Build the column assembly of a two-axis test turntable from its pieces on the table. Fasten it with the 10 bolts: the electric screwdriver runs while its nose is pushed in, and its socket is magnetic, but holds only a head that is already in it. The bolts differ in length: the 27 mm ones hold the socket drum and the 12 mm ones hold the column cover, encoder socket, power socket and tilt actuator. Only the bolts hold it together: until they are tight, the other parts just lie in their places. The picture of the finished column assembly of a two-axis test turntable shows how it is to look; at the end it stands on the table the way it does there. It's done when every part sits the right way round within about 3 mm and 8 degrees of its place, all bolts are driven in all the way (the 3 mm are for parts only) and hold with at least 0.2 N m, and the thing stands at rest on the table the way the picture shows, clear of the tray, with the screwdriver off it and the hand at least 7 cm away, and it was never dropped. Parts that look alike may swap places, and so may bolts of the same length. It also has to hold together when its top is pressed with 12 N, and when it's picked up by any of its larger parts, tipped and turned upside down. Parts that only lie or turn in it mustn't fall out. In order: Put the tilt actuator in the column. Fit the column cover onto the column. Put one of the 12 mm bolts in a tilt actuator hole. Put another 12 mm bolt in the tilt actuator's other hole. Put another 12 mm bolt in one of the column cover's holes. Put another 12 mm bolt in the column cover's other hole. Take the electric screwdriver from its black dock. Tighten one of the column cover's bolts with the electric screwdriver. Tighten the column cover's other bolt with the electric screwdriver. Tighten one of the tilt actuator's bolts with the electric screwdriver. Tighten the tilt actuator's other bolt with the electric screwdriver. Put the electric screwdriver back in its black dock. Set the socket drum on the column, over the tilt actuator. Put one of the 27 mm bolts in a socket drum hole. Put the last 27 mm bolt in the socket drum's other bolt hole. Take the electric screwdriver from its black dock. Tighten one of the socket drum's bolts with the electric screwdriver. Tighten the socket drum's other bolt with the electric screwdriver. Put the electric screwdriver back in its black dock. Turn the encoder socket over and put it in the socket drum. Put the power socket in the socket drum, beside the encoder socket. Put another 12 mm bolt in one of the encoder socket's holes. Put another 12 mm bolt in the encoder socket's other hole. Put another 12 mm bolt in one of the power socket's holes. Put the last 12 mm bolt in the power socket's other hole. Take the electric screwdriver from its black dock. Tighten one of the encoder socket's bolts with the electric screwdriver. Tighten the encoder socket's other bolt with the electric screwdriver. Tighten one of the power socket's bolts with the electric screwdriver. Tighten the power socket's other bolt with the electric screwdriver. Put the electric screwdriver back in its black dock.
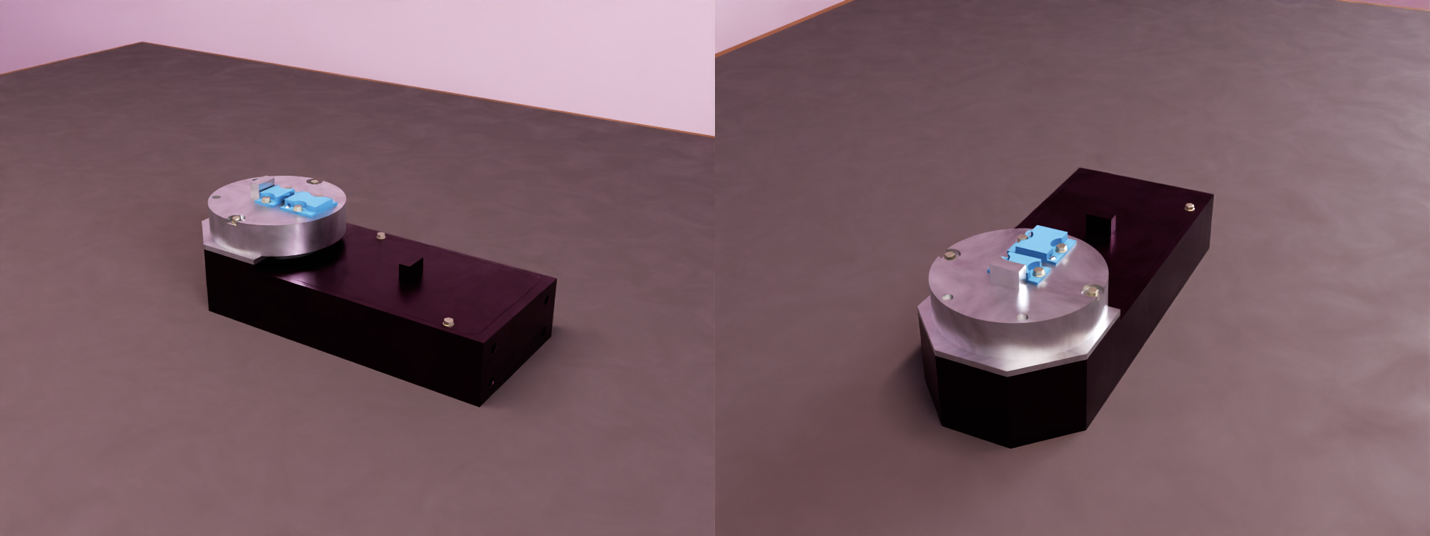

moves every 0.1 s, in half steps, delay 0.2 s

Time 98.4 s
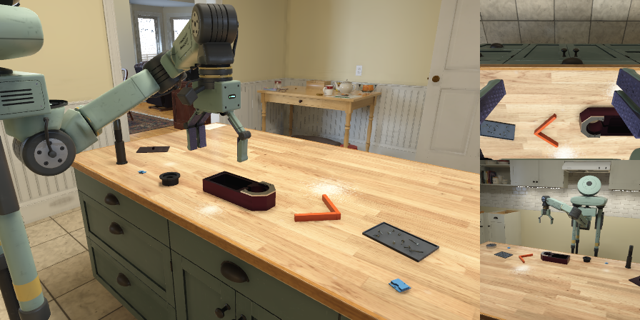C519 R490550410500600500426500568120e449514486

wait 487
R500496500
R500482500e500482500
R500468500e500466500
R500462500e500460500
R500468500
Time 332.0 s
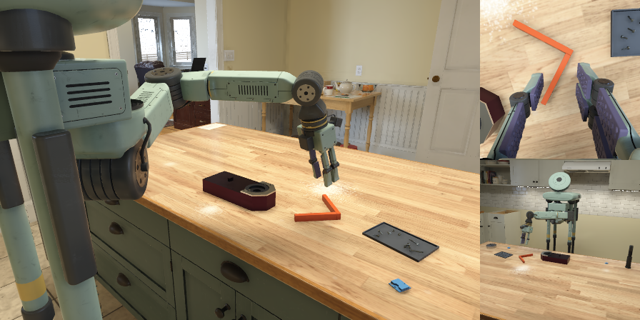C519 R561580455529594516547500412040e457524467

R574526462505536483500
R574534462503536485500
R573546463503534485500
R571552467500532484500
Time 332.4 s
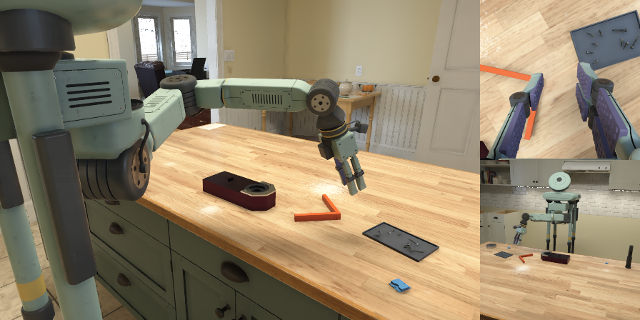C519 R577584447542590510523500403040e465531466

R569556468500534484500
R560552473499530486500
R548544477500524487500
R538536483500520490500
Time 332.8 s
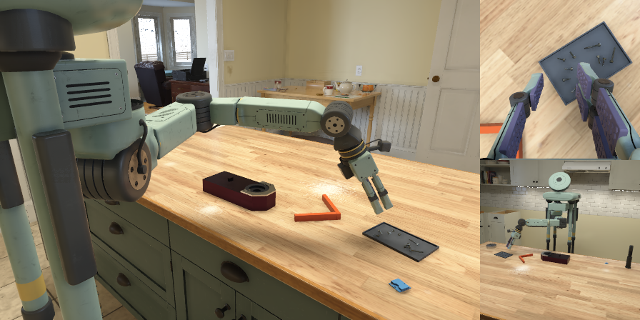C519 R591594440552586500498500400040e474542465

R526522487499512493500
R517512492499508496500
R509506495
R504504499499502498500
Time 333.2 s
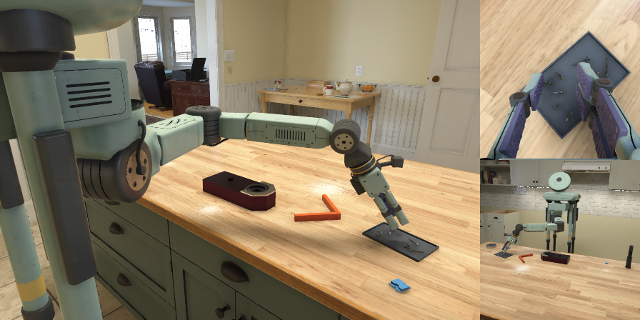C519 R599601436556582493486500401040e477548464

R502502499
hold
hold
hold
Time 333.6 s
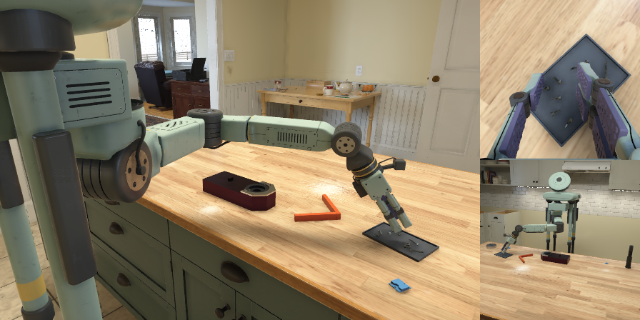C519 R600601436557582491485500401040e477548464

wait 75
R501504507
R502508516
R503510520
R503510520
R503510520
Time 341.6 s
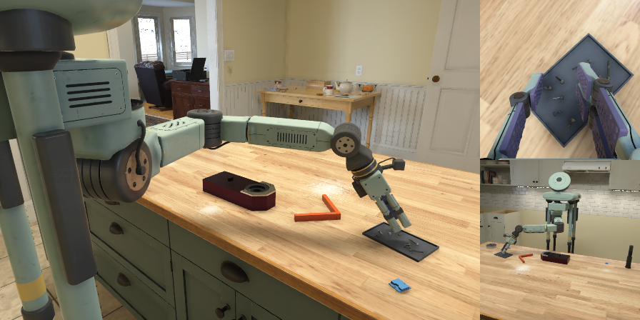C519 R600602437557582491485500401040e477549464

R503510520
R504510515
R502508506
R502506499
